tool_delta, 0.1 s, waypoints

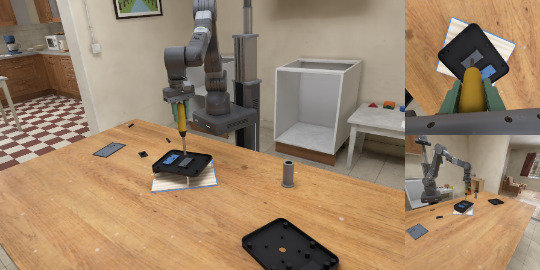R -109 364 1020, -2 100 3, -86 0 -51, 34. Base. Camera 630, -3 40 92, 100 8 0

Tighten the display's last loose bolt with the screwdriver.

R505503499500501502466 B500499500
